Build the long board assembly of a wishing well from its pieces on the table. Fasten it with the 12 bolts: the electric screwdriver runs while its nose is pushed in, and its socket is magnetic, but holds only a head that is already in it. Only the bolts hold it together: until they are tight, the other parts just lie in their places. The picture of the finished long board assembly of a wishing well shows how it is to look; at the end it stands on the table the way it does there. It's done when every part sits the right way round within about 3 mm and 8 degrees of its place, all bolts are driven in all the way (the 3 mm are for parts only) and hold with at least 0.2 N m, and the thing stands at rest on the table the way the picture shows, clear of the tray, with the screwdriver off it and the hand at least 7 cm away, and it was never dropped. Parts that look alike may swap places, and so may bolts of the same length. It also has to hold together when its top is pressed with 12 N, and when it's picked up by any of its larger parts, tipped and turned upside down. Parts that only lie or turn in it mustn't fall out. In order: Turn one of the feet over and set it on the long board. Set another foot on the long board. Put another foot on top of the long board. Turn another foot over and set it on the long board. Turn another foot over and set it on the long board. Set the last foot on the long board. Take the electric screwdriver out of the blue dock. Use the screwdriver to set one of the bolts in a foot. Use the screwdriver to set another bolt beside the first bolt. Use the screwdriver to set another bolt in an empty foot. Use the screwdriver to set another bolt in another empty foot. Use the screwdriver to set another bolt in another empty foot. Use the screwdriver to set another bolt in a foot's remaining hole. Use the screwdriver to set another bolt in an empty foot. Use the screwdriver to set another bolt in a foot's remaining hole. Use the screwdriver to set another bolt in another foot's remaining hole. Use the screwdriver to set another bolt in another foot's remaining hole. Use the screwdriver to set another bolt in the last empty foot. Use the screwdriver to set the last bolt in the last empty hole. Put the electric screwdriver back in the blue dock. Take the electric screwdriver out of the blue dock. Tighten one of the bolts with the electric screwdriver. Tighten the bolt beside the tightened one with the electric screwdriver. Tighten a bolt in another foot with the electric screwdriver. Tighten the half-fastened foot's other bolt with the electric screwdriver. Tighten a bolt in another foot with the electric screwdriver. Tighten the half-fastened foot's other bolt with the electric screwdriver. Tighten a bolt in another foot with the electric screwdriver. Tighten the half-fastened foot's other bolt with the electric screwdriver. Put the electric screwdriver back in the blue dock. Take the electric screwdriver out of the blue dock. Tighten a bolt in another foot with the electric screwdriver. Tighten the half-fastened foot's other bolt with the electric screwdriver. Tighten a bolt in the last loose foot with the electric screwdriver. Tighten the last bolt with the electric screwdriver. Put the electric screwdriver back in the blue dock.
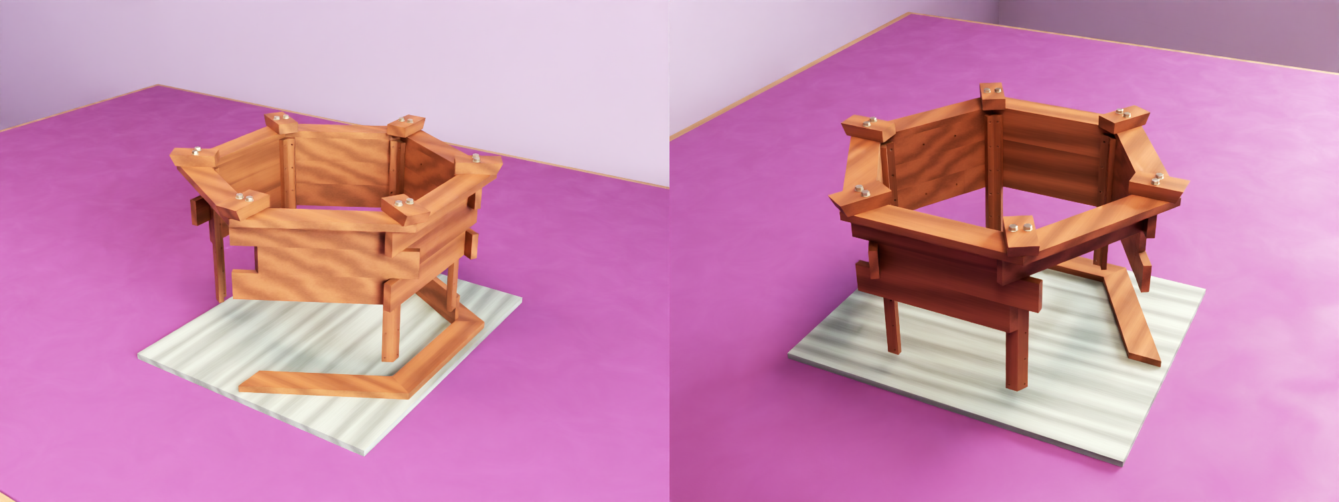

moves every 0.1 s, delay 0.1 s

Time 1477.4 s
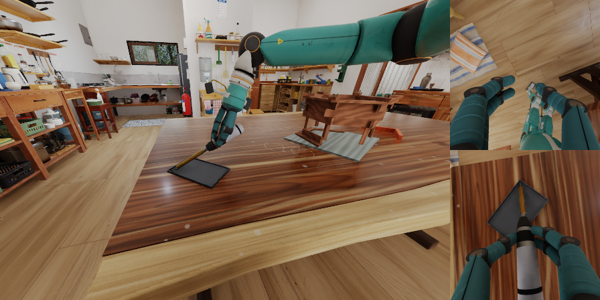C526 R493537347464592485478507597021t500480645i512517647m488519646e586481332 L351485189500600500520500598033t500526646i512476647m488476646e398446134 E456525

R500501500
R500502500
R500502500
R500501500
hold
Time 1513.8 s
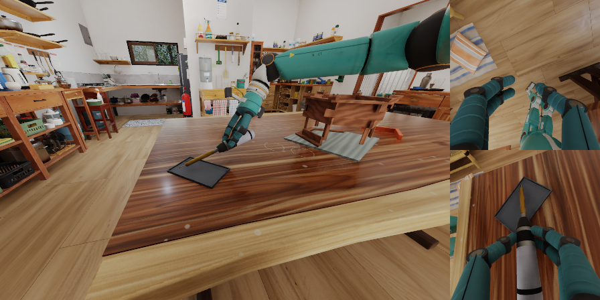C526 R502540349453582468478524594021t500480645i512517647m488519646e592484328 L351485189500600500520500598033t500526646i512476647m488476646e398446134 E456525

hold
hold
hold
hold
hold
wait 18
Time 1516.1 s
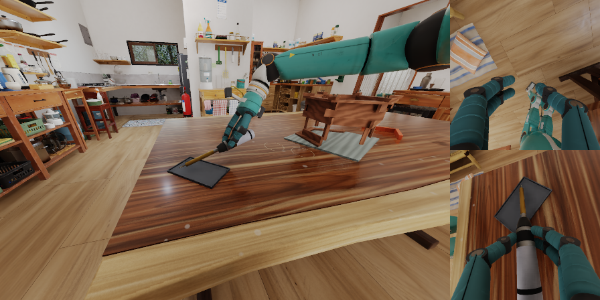C526 R502540349453582468478524594021t500480645i512517647m488519646e592484328 L351485189500600500520500598033t500526646i512476647m488476646e398446134 E456525

hold
hold
hold
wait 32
R502493498500502500500
R504482496501504499500
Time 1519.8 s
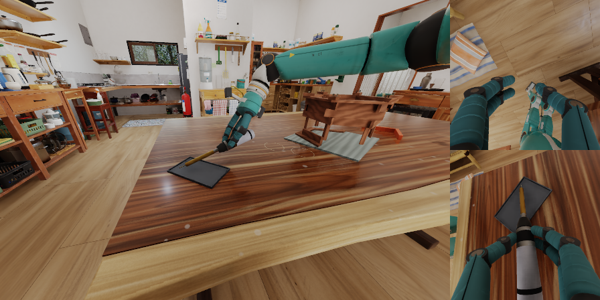C526 R502540349453582468478524594021t500480645i512517647m488519646e592484328 L351485189500600500520500598033t500526646i512476647m488476646e398446134 E456525

R508475493501508498500
R511476489500512497500
R513478486500513497500
R514478485500514497500e519464485
R515481485500515496500e521486482
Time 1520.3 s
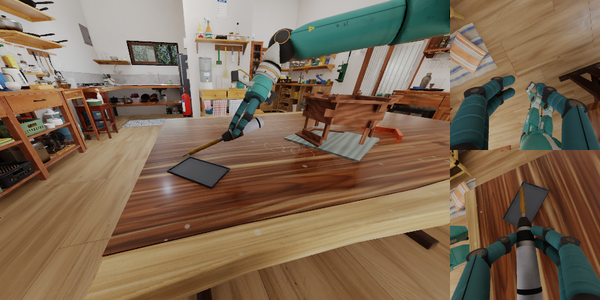C526 R506529345452585477495523597021t500480645i512517647m488519646e600468324 L351485189500600500520500598033t500526646i512476647m488476646e398446134 E456525

R518483486500516495500e523508480 Le500501500
R521487486499517495500
R523480485500521494500
R522472484501525494500
R523478482498527493500
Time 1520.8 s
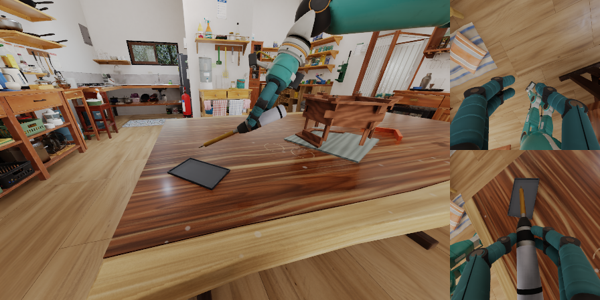C526 R517521337454589493528522593021t500480645i512517647m488519646e612470313 L351486189500600500520500598033t500526646i512476647m488476646e398447134 E456525

R520476486497527493500
R517476489496527493500
R516477490496527494500e503491496
R515477492495527495500
R515477495495528495500
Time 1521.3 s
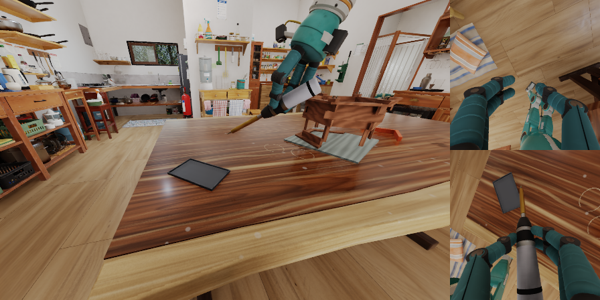C526 R528510330466594508572520566021t500480645i512517647m488519646e618470306 L351487189501600500520500598033t500526646i512476647m488476646e398448134 E456525

R513479498494527495500
R511477501493527495500
R510477504493527496500
R510478506494527497500
R511479509493527498500
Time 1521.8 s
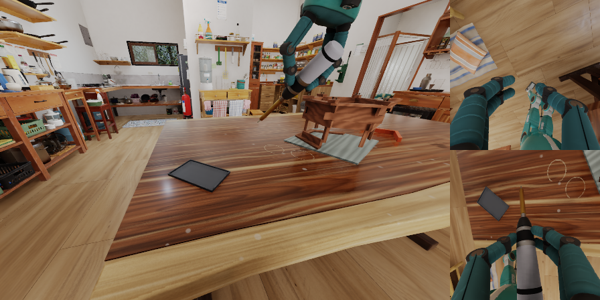C526 R535498330480597512597517519021t500480645i512517647m488519646e616464308 L351487189500600500520500598033t500526646i512476647m488476646e398448134 E456525

R512480512493527499500
R513480514493527499500
R514480516493527500500
R515481519493527501500
R518481521493527501500
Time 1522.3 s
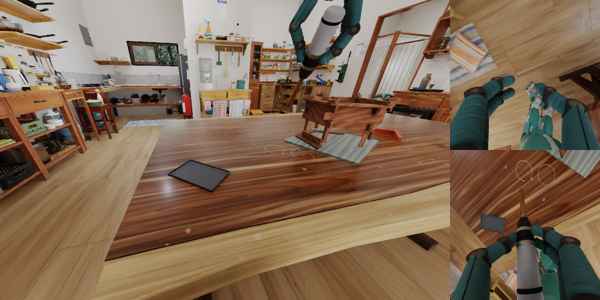C526 R542487337487599507593514467021t500480645i512517647m488519646e614460310 L351487189500600500520500598033t500526646i512476647m488476646e398448134 E456525

R520481522493527502500
R521482523494527503500e501492496
R524482525494527503500e503488493
R527482525495526503500e503487493
R530481525496527504500e504487492
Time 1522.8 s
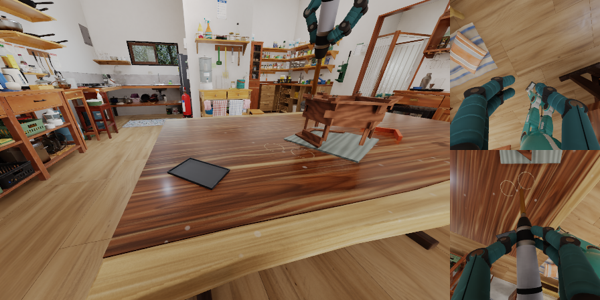C526 R553476349484599500564510424021t500480645i512517647m488519646e614455309 L351486189501600500520500598033t500526646i512476647m488476646e398447134 E456525

R533485524496527505500
R535486525496527506500
R537486525497527506500
R540489524498527506500
R542491524498527506500
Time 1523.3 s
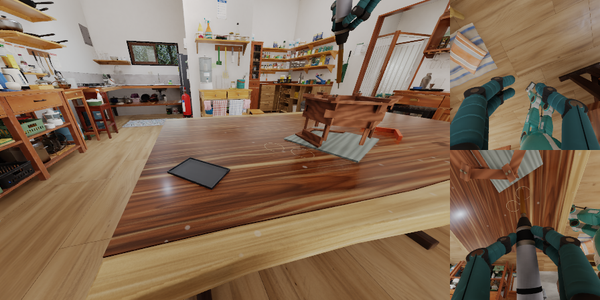C526 R571467363475597502518507402021t500480645i512517647m488518646e615452307 L351485189500600500520500598033t500526646i512476647m488476646e398447134 E456525

R544493523499527506500e503497496
R544495521500527506500
R546496518500527506500
R547497516501527506500
R547498515502527506500
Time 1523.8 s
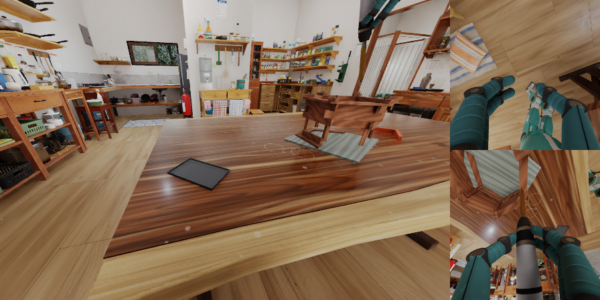C526 R595464376467593515466503406021t500480645i512517647m488518646e617452305 L351486189500600500520500598033t500526646i512476647m488476646e398447134 E456525

R548499514503527506500
R548499512504527506500
R547499510504527506500
R546499507504527505500
R544500505505526504500
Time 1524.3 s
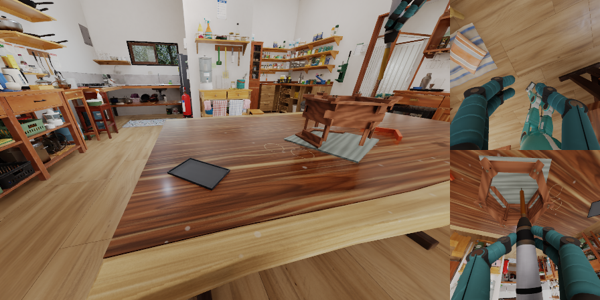C526 R621464384468588536424499435020t500480645i512517647m488518646e619452302 L351486189500600500520500598033t500526646i512476647m488476646e398447134 E456525

R539499504505524504500
R534499503505522503500
R526503502504519502500
R520508500504515501500
R512511500503509501500
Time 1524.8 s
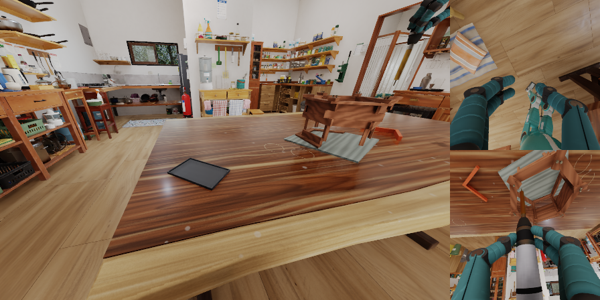C526 R641464386481582554404496472020t500480645i512517647m488518646e623454297 L351486189500600500520500598033t500526646i512476647m488476646e398447134 E456525

R506512500
R502508500
R500503499500500500500
hold
hold
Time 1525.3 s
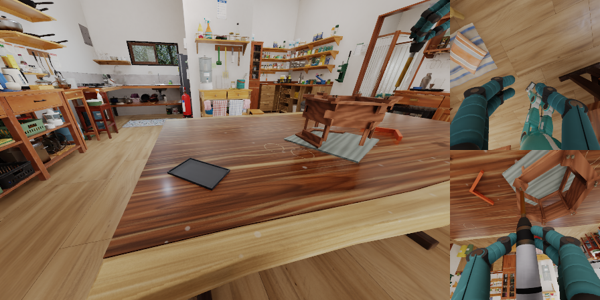C526 R645469386485581557402496480020t500480645i512517647m488518646e626459294 L351486189500600500520500598033t500526646i512476647m488476646e398447134 E456525

R500499500
Rm500477490
hold
hold
hold
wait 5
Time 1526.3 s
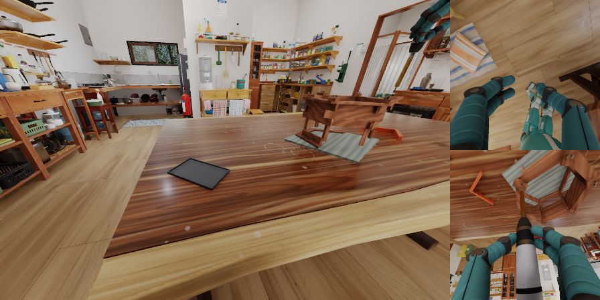C526 R645469386485581557402496480020t500480645i512517647m488518646e625459294 L351486189500600500520500598033t500526646i512476647m488476646e398447134 E456525

hold
hold
hold
hold
Ri500481492
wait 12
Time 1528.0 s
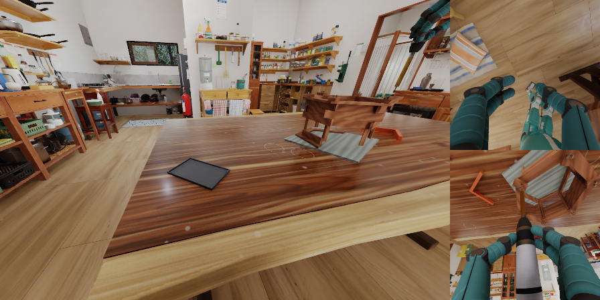C526 R645469386485581557402496480020t500480645i512517647m488518646e625459294 L351486189500600500520500598033t500526646i512476647m488476646e398447134 E456525

hold
hold
hold
hold
hold
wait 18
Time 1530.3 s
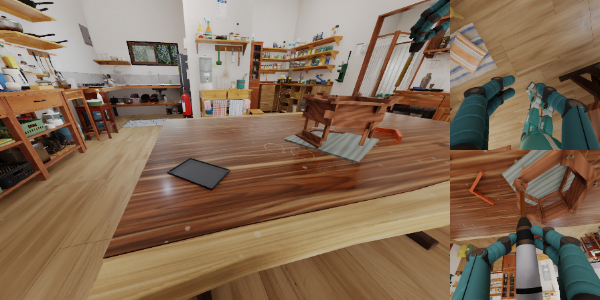C526 R645469386485581557402496480020t500480645i512517647m488518646e625459294 L351486189500600500520500598033t500526646i512476647m488476646e398447134 E456525

hold
hold
hold
hold
hold
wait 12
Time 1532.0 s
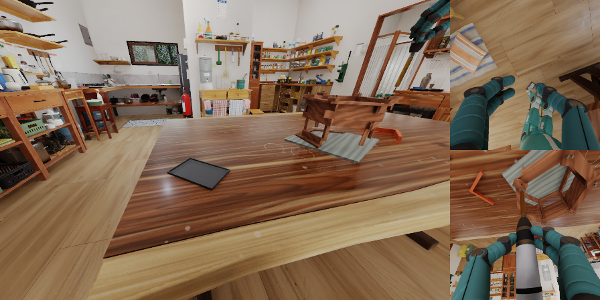C526 R645469386485581557402496480020t500480645i512517647m488518646e625459294 L351486189500600500520500598033t500526646i512476647m488476646e398447134 E456525

hold
R500501498
R500503496
R501504496
R500503497
R499503498
R499503499
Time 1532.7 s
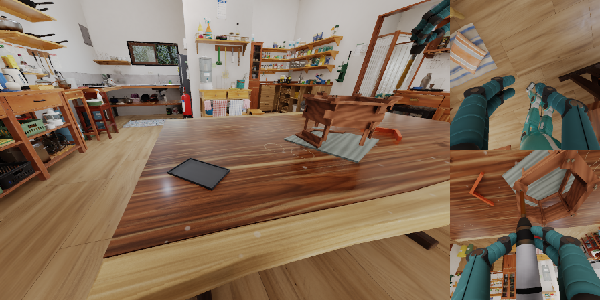C526 R645471385485581557402496480020t500480645i512517647m488518646e627461292 L351486189500600500520500598033t500526646i512476647m488476646e398447134 E456525

R500503499
R500503499
R501503499
R500503500
R500504500
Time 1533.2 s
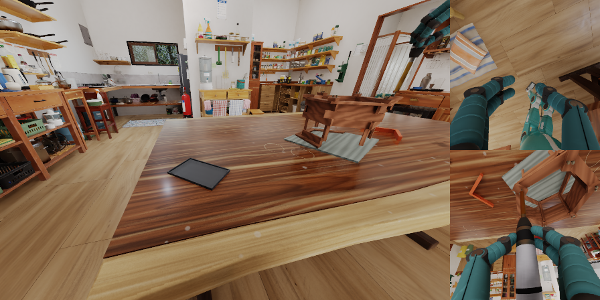C526 R645473385485581557402496480020t500480645i512517647m488518646e627462291 L351486189500600500520500598033t500526646i512476647m488476646e398447134 E456525

R500504499
R500504499
R499504500
R500505500
R500505499
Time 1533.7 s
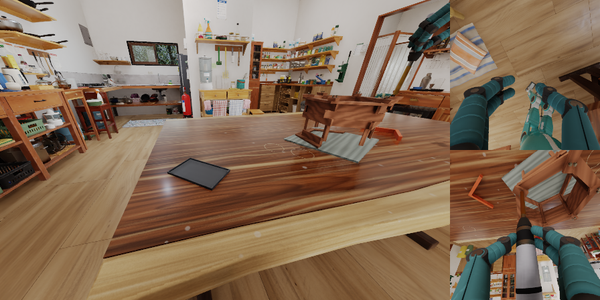C526 R644475385485581557402496480020t500480645i512517647m488518646e628464291 L351486189500600500520500598033t500526646i512476647m488476646e398447134 E456525

R501506499
hold
R501505501
R501505501
hold
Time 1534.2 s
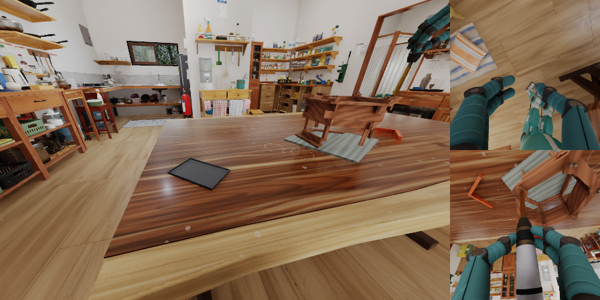C526 R644476385485580558402496480020t500480645i512517647m488518646e628465290 L351486189500600500520500598033t500526646i512476647m488476646e398447134 E456525

hold
hold
hold
hold
hold
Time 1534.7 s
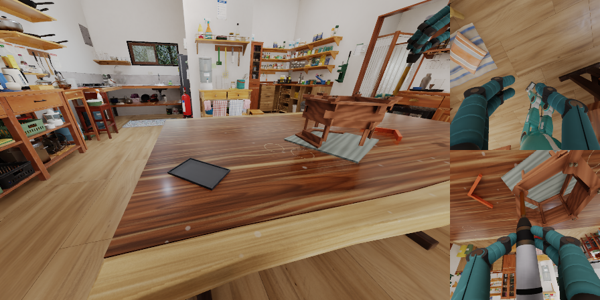C526 R644476385485580558402496480020t500480645i512517646m488518646e628465290 L351486189500600500520500598033t500526646i512476647m488476646e398447134 E456525

hold
hold
hold
R501504500
hold
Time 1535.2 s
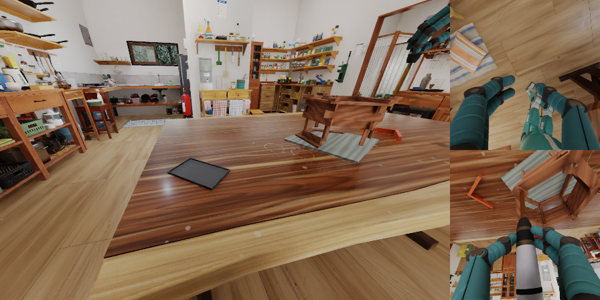C526 R644476385485580558402496480020t500480645i512517646m488518646e628465290 L351486189500600500520500598033t500526646i512476647m488476646e398447134 E456525

hold
R501502500
R501500500
R501496500
R500493499
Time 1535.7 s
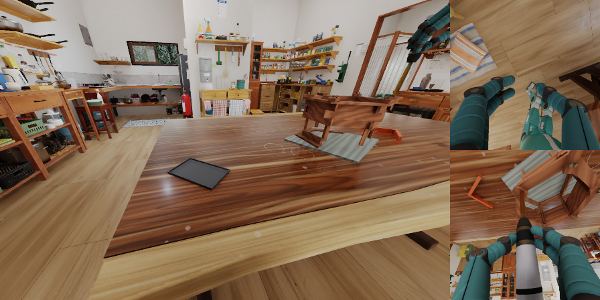C526 R644476385485580558402496480020t500480645i512517646m488518646e628465290 L351486189500600500520500598033t500526646i512476647m488476646e398447134 E456525

R499489501
R498486502
R499489503
R499492504
hold
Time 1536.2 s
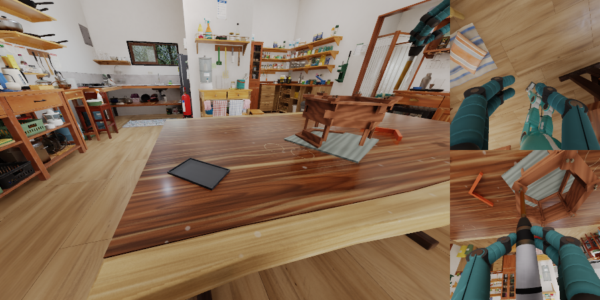C526 R644471385485581557402496480020t500480645i512517647m488518646e627461292 L351486189500600500520500598033t500526646i512476647m488476646e398447134 E456525

R499498501
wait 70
Ri500482493
hold
hold
hold
hold
hold
hold
hold
hold
hold
hold
hold
hold
hold
hold
hold
hold
hold
hold
hold
hold
hold
hold
hold
hold
hold
hold
hold
hold
hold
hold
hold
hold
hold
hold
hold
hold
hold
hold
hold
hold
hold
hold
hold
hold
hold
hold
B500497498
B500494496
